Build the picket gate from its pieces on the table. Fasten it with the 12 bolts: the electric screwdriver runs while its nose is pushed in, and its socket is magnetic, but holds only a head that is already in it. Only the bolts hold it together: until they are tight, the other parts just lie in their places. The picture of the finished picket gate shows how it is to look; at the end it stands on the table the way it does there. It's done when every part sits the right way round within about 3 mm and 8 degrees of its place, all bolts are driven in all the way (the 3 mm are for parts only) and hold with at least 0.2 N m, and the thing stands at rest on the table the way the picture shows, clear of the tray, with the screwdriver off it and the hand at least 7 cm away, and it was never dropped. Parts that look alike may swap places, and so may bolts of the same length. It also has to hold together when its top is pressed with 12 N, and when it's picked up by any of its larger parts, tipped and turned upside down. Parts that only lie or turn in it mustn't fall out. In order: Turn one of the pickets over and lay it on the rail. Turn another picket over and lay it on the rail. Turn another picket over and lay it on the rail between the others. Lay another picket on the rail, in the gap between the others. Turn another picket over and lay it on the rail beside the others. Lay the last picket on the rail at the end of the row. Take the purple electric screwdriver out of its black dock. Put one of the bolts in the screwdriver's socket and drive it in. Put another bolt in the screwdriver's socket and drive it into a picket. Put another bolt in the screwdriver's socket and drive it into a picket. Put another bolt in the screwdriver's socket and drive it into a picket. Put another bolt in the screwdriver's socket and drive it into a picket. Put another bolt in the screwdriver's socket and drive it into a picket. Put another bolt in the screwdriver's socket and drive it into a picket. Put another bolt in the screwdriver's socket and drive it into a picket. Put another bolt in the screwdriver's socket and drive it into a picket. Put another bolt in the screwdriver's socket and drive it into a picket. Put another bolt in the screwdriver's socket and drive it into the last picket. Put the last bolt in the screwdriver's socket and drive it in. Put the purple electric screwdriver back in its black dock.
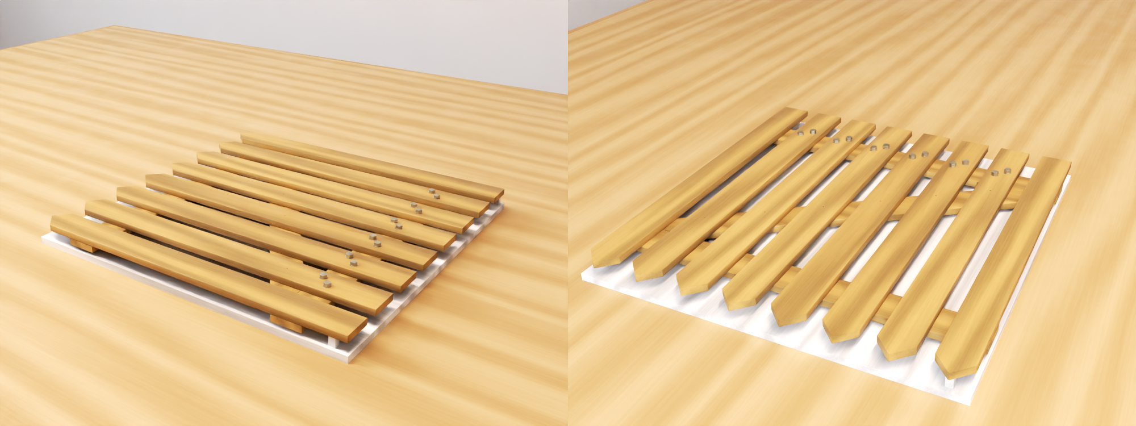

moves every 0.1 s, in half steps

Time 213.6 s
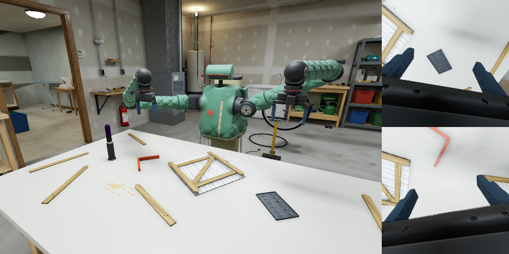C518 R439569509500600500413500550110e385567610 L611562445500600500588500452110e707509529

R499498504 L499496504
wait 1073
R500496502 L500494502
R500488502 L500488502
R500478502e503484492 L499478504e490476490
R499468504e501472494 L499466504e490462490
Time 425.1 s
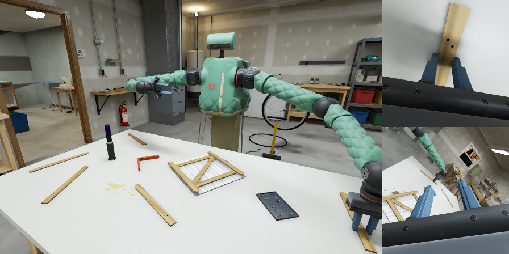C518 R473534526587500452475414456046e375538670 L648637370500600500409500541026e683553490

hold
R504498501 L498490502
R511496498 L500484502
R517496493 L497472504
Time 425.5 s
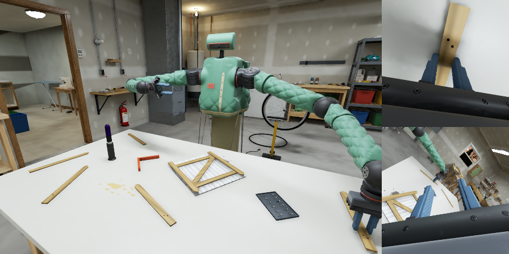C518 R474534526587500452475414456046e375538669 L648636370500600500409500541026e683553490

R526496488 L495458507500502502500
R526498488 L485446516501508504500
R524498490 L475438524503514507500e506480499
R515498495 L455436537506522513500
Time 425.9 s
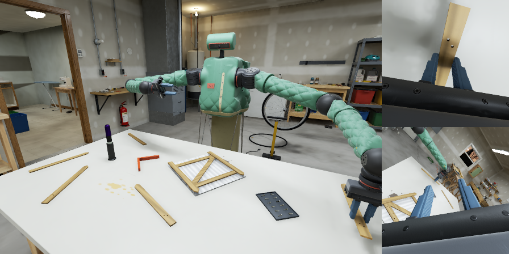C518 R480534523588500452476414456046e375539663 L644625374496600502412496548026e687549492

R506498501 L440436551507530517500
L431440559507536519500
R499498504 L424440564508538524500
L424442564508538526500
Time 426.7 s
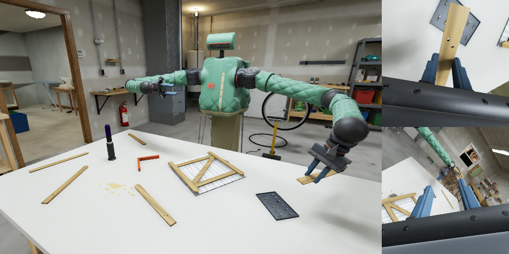C518 R480534522587500452475414456046e375539662 L613601399469593517456470585026e698544498

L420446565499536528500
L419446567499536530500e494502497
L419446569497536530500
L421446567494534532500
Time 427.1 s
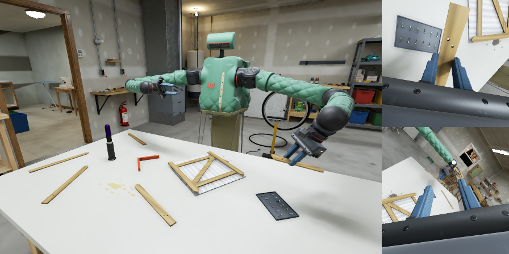C518 R480534522587500452475414456046e375539662 L596590413455586525487466593026e700543499

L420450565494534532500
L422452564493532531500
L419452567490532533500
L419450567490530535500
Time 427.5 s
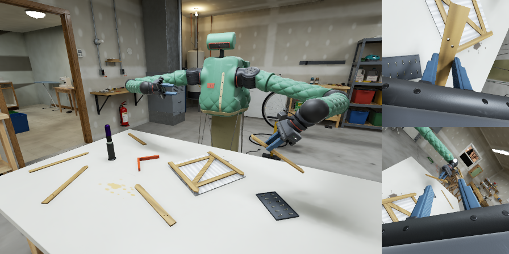C518 R480534522587500452475414456046e375539662 L582582425445577531513471595026e700545500

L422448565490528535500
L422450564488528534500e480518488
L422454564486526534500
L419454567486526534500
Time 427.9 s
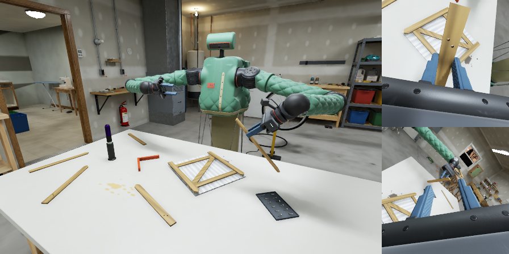C518 R480534522587500452475414456046e375539662 L563571440433564538540489591026e698547499

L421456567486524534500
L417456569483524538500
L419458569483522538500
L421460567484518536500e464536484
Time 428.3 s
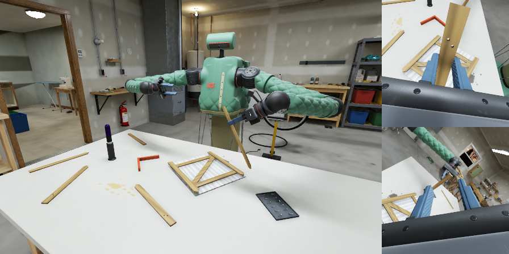C518 R480534522587500452475414456046e375539662 L549564452426552542554509584026e694554498

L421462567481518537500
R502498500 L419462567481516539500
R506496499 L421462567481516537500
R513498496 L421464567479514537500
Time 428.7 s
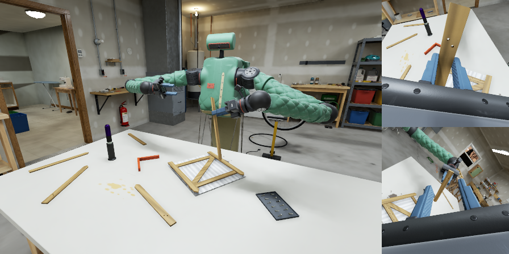C518 R481534522587500451475414456046e375539661 L530555468419535547558539572026e687562495

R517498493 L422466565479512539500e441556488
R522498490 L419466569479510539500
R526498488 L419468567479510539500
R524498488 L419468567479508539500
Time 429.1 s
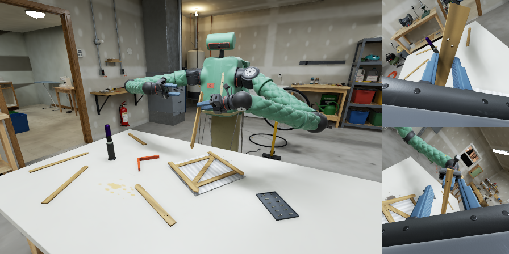C518 R485534520587500452475414456046e376540656 L514550480415521549550562561026e675574493

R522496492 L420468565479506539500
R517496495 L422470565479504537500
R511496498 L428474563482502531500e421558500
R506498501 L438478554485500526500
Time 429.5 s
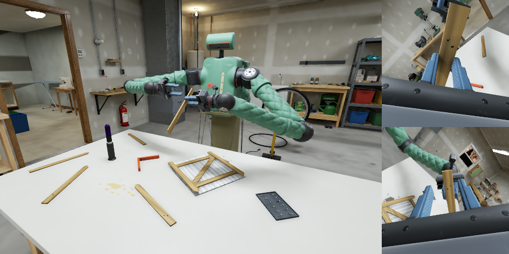C518 R488534518587500452475414456046e376540653 L496544495413504550531583547026e659588493

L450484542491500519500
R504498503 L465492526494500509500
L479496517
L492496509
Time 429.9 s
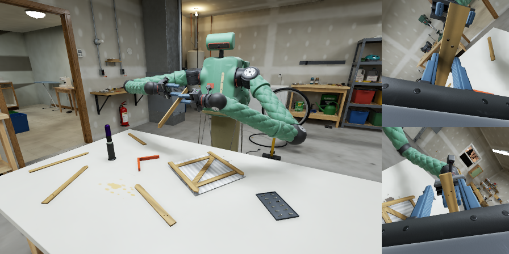C518 R488534518587500452475414456046e376540653 L488543500413500550526586544026e650592493

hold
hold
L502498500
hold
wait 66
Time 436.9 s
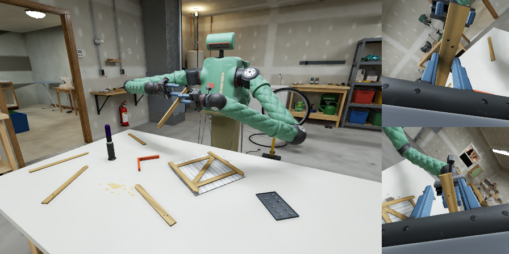C518 R488534518587500452475414456046e376540653 L488543500413501550526586544026e649592493

R506496499
R511496498502500500500
R517496493
R522496490
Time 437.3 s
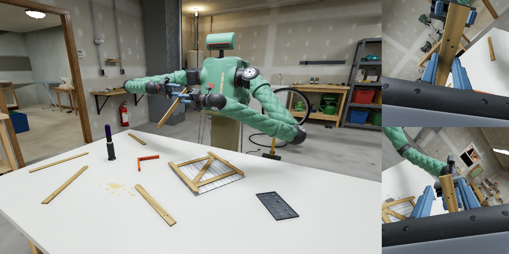C518 R491534517588500452475414455046e376539651 L488543500413501550526586544026e650592493

R526494488
R529494487
R528496489
R522498490
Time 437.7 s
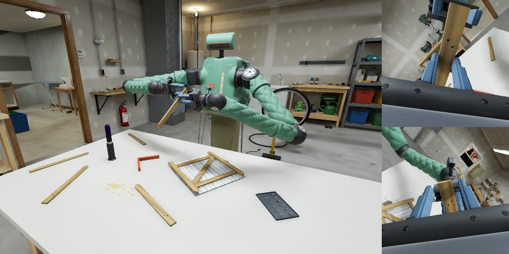C518 R496534514587500452475414455046e376539645 L488543500413500550526586544026e649592493

R515498495
R511496498
R506496499
hold
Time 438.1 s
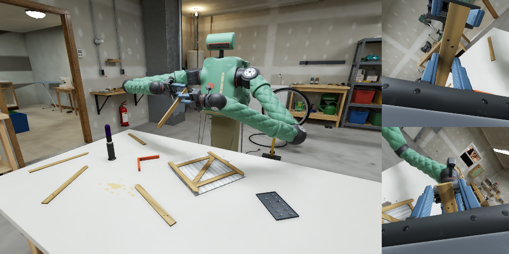C518 R497534513587500452475414455046e377539642 L488543500413500550526586544026e649592493

hold
R502498502500500500460
R502498502500500500460
R502496502500500500460
R502496500500500500466
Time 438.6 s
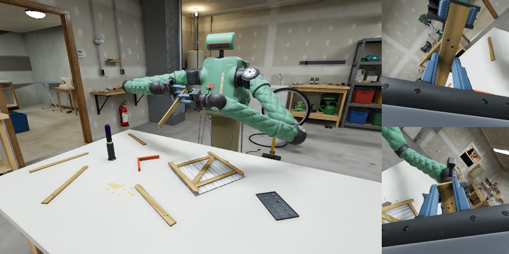C518 R497534513588500452475414455027e377539642 L488543500413500550526586544026e650592493

hold
hold
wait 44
L502496502500500500514
L502496502500500500512
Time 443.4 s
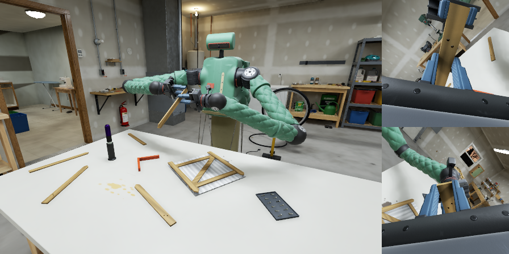C518 R497533513588500452475414455026e377539642 L488543500413500549526586545029e650592493

hold
L502498502
L504498501
L511498498
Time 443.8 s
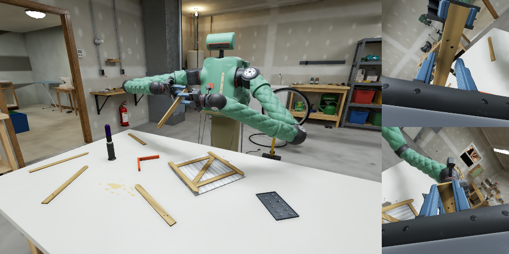C518 R497534513587500452475414455026e377539642 L488543500413500550526586545038e650592493

R502498502500500502500 L519496493
R504502501499500504500 L533496485
R504510499499500508500 L546498480
R503526494495498517500 L559500474498500498500e541492511
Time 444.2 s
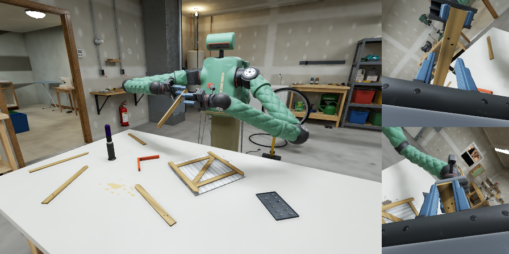C518 R497534513588502452477414455026e377537642 L493543497413500549526586544038e655592494

R502542490491498531500 L569500467495500495500
R502560486488496543500 L579504465492502488500
R501576482487492551500 L587512466489502480500
R499586480486488556500 L593518466484500473500e580428498
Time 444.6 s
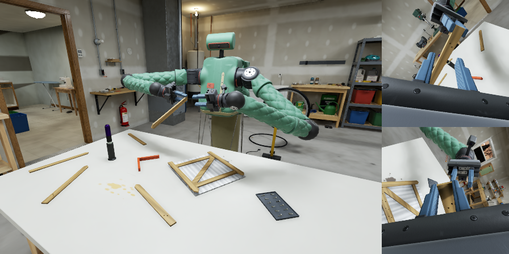C518 R497548509586522454504407463026e377526637 L511545489414511550533585540038e670584496

R498586479486488558500e515408436 L595524466483500469500
R495586481488484559500 L597528466482500466500
R497586483488480559500 L599532467480500464500
R495588483490478557500 L597536468480500464500
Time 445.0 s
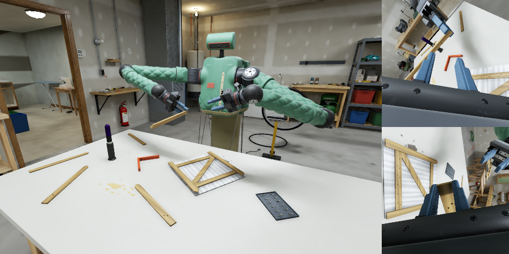C518 R497567505576552460545414475026e380507624 L531551482419537546553580529038e688567499

R495584483492476556500 L595538466480500464500
R493584484493472554500 L593542468480500464500
R493584484495470552500 L593544469480502464500
R491586484497468552500e558456399 L595546468480502464500
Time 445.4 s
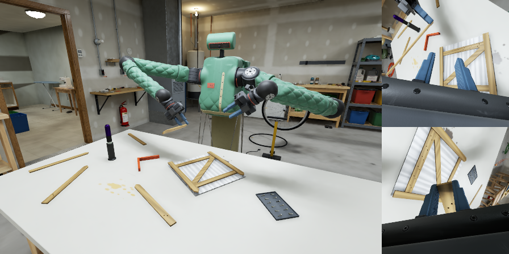C518 R495586500558576470578438493026e389494607 L551560474432562539572567518038e701555503

R492584486499466553500 L595548468480500464500
R492582486502462549500 L593550469480500464500
R494582489504460547500e573490397 L589550469480500464500
R492584488508460546500 L589554469480500464500e520476512
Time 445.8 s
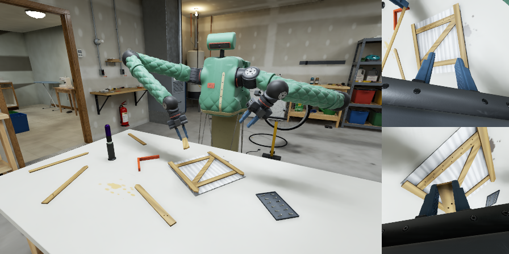C518 R494604497533593483594470517026e403487586 L572572467451583528587548510038e709546508

R492580488509462542500e565530406 L588556471480500464500
R492576488512462539500e553552416 L590556471478500464500
R493572493511466532500e552554426 L584558474480500464500
R497564495508474526500e541560442 L584558472480500464500
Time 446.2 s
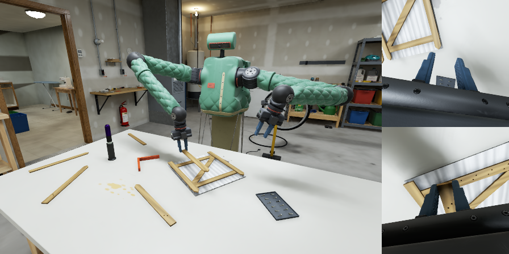C518 R492621494508600497591494542026e415493570 L591585460475596515597525505038e715539513

R498552498505484517500e521566463 L580556473482500466500
R498538500503492509500 L569548476483500471500
R498524502 L554538481486500475500
R499514504500500500500 L539526488489500482500
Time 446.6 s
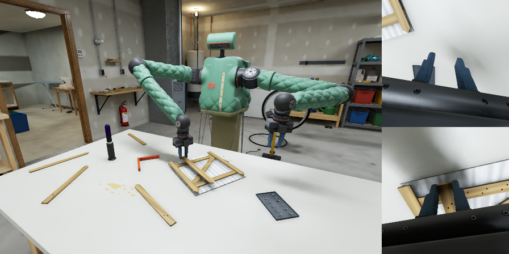C518 R491630493500600500587500548026e418501565 L606596454495600504600504503038e717538515

R499506504 L523514494494500489500
L509504497497500495500
L502498500
hold
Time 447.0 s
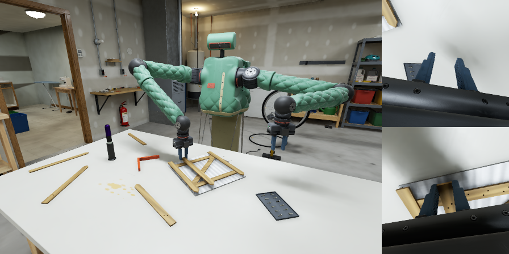C518 R491632493500600500587500548026e418502565 L609598453501600501600499503038e718538516

hold
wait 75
R497498504
R495500505
R493504505500500502500
